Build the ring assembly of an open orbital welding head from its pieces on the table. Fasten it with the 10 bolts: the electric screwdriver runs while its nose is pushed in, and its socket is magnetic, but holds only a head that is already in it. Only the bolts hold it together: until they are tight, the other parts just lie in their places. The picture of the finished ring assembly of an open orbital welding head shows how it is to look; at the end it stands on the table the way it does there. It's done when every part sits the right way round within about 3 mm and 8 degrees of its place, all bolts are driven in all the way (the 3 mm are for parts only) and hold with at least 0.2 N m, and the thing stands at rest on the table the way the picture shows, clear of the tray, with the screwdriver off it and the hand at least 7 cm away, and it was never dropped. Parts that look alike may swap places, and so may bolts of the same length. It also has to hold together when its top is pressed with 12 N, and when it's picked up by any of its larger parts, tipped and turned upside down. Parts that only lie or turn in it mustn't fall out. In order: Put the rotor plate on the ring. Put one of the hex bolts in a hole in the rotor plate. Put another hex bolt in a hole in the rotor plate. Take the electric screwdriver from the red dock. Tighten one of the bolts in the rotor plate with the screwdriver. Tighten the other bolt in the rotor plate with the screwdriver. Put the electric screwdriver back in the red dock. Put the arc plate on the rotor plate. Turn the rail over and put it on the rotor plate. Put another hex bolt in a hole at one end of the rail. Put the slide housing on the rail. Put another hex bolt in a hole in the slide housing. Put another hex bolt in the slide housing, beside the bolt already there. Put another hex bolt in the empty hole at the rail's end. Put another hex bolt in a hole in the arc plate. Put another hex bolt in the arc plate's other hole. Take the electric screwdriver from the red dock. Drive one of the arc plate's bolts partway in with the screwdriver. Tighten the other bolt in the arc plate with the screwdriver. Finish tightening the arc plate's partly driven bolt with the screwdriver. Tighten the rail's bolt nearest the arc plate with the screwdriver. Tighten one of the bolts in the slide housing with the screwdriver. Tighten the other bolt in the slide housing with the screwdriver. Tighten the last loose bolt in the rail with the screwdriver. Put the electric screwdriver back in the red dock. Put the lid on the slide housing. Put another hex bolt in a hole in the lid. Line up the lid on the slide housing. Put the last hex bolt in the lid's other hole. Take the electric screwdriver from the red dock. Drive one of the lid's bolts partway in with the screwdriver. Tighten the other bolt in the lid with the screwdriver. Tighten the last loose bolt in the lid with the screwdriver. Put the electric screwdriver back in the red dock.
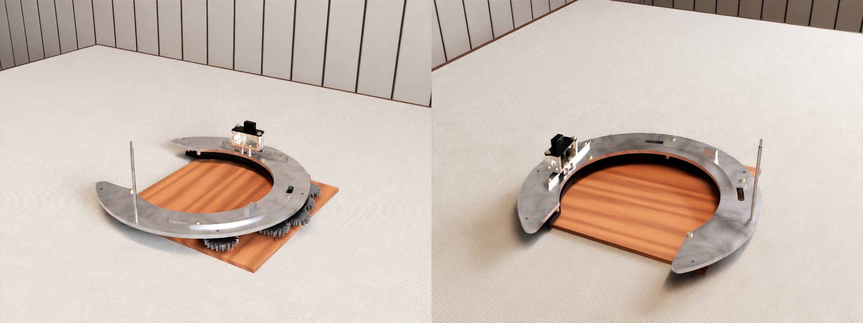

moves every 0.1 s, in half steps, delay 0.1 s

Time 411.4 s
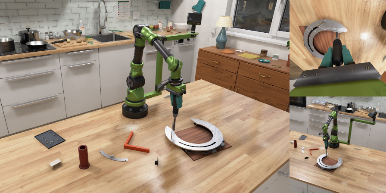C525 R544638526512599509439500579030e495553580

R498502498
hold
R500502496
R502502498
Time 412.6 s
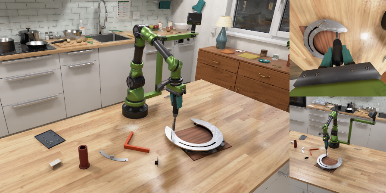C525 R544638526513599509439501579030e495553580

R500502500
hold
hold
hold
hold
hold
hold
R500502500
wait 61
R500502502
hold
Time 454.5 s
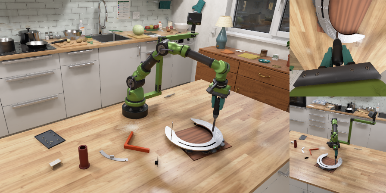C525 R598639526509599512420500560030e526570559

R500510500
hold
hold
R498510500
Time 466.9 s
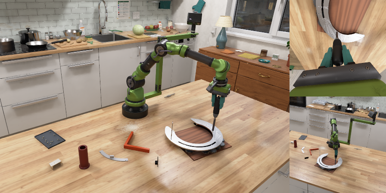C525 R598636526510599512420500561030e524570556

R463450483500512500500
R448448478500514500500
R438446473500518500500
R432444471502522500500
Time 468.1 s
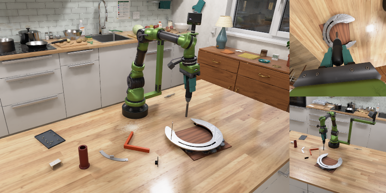C525 R553607508515599506459500591030e501557568

R413492463500528502500
R412498465500528502500
R415500463500528500500
R417500461500528500500
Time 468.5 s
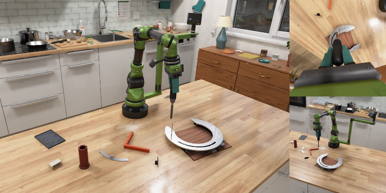C525 R534606500516599503480500598030e495555571

R415500461500528500500
R413498463500528500500
R413498463500528500500
R415500463500528502500
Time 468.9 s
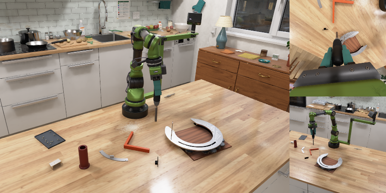C525 R514606492516599500501500600030e492555569

R415500463500530502500
R413500463500530500500
R413500463500528500500
R415498463500528500500
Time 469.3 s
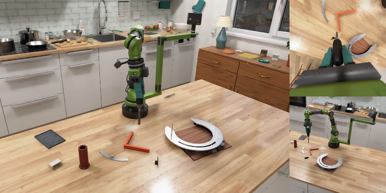C525 R495606484516599496524500597030e490557565

R417498463498528500500
R417502463498528502500
R415506463500528502500
R415508463500528500500
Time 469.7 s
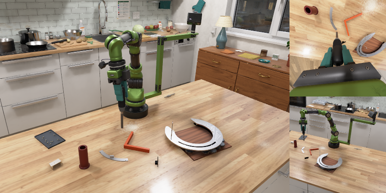C525 R476607476514599493544500590030e486560557

R413510463500528500500
R411512463500528500500
R413516463498528500500
R417520461498528500500
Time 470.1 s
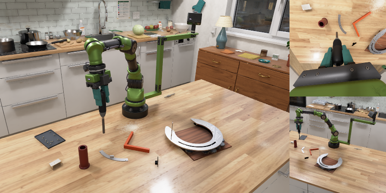C525 R456609468513599490563500578030e479566546

R419524464500528502500
R424530468500524502500
R446542478498518500500
R467552485498510500500
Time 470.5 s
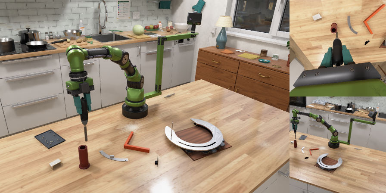C525 R439616461510599488577500564030e469577535

R487550493500504500500
R496544498
R502530500
R502518502
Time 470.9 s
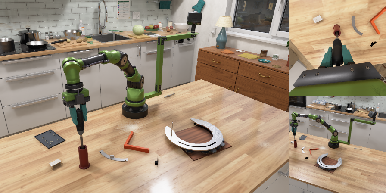C525 R436627460510599487579500562030e468579534

R500508500
R500502500
hold
hold
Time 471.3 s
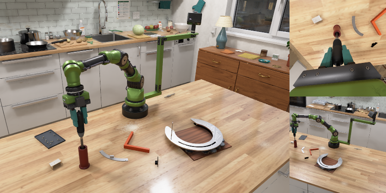C525 R436629460510599487579500562030e469578535

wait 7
R500500500
R500508502
R500518502
R500528500
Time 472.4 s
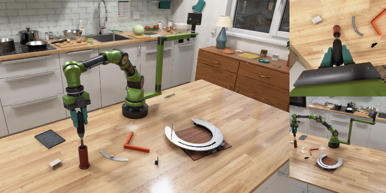C525 R436630460510599487579500562030e469578535

R500536500
R500538500
R500536500
R500532502
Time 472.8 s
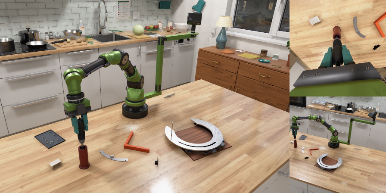C525 R436638460510599487579500562030e469578535

R500528502
R500522500
R500516500
R500510500
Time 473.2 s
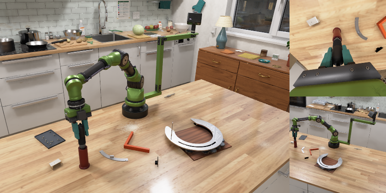C525 R436645460510599487579500562030e469578534

R500504500
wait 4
R500500500
R500502500500500500522
hold
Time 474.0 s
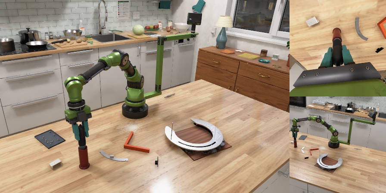C525 R436646460510599487579500562030e469579534

hold
R500498502
hold
hold
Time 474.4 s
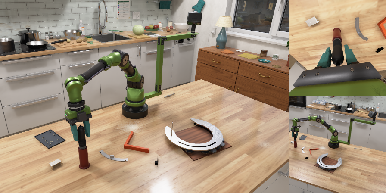C525 R436646460510599487579500562050e469578534

hold
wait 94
R500494500
R500484500
R498466502
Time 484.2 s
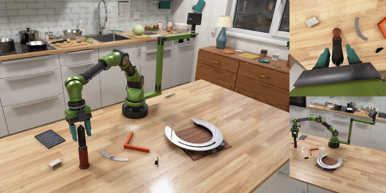C525 R436645461510599487579500562052e469578534

R496446504
R496430506
R499420508500494502500
R511418513502484502500
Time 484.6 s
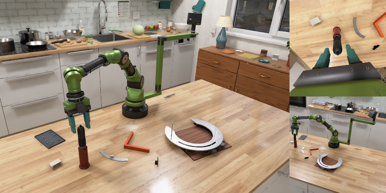C525 R436634461510599487579500562052e469577536

R531426516504470504500
R545446520506460506467
R552472522506454506500
R554490524506450506500
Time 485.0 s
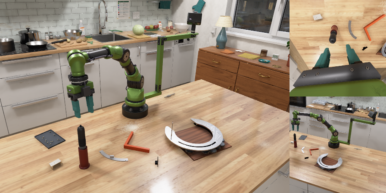C525 R441618465508599491564501577052e471574538

R554496526505450508500
R554510524503454508500
R548534522501458508500
R541558519502464506500
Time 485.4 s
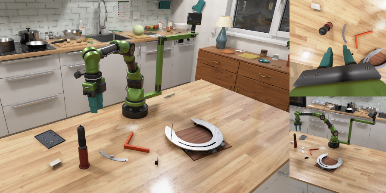C525 R454618470505600497531501595027e478568544

R529578514502474504500
R521588510502482502500
R515590507500488502500
R512590505500490502500e511506489
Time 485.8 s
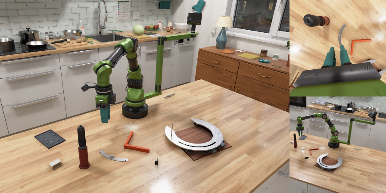C525 R461634473501600499510501600019e481565548

R510592507500490502500
R510592507500490502500
R510588505500492502500
R508580503500492502500
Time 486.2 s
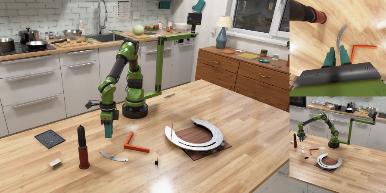C525 R463654475500600499502501600019e482567544

R506568502500494502500
R504556502500496500500
R504548502498496500500
R502538502
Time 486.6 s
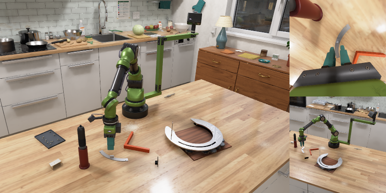C525 R464670475499600499497501600019e482571539

R500524500500498500500
R500514500
hold
hold
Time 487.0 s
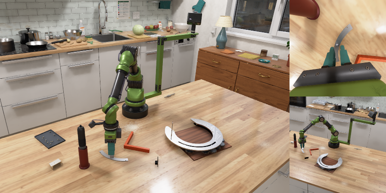C525 R465676475499600499495501600019e481573537

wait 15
R500502500
R500508500
R500514500
R500520498
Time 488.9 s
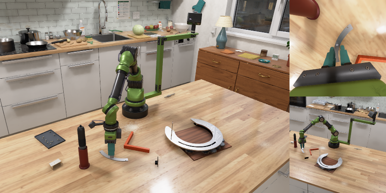C525 R465677475499600499495501600019e481574536

R500524498502500498500
R500520500
R500514500
R502510500
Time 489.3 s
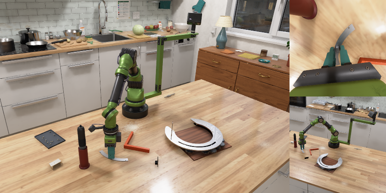C525 R465681475500600500495500600019e481576534

R502506500
hold
hold
hold
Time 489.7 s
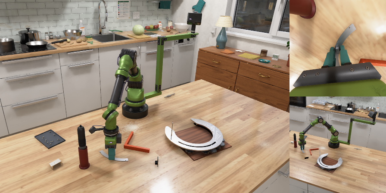C525 R465683475500600500495500600019e481577533

hold
hold
R500500500500500500481
hold
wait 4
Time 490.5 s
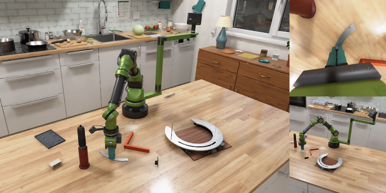C525 R465683475500600500495500600007e481577533

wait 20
R500498500
R500486500
R504474498
R520462502500498500500
R540454505500494500500
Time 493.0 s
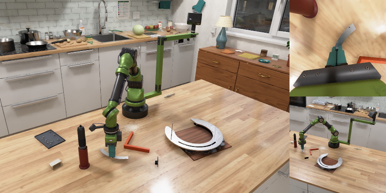C525 R466679475500600500495500600007e481575535

R561454511502492500500
R577462516502490500500
R587470517500490500500
R591476517500490500500
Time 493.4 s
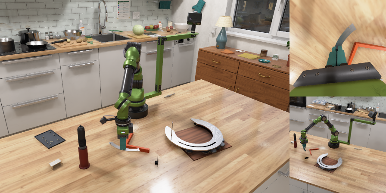C525 R480670478500600500488500599007e487569541

R595486515500488500500
R595494515500488498500
R593498515500490498500
R593500515502490500500
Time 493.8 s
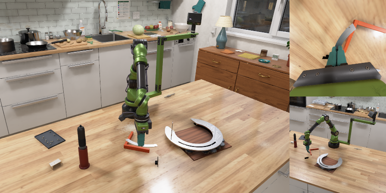C525 R501667481500600500480500598007e494566545

R591500515502488500500
R591500513500488500500
R593500513500488500500
R593500515500488498500
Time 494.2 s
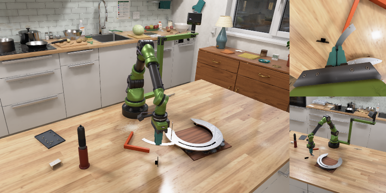C525 R522667484500600500471500596007e501567546

R593500517500490498500
R593500517500490500500
R591500515498488500500
R591500515498488498500
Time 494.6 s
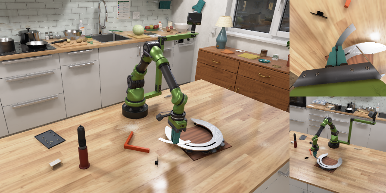C525 R543667487500600500463500593007e509569546

R589502515500490500500
R583504514500490500500
R573506510500492498500
R562510507500494500500
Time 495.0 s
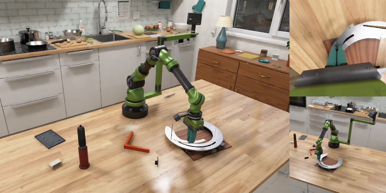C525 R562668490500600500456500590007e518574545

R548516508500494500500e534522499
R534520505
R516518501500498498500
R504514500
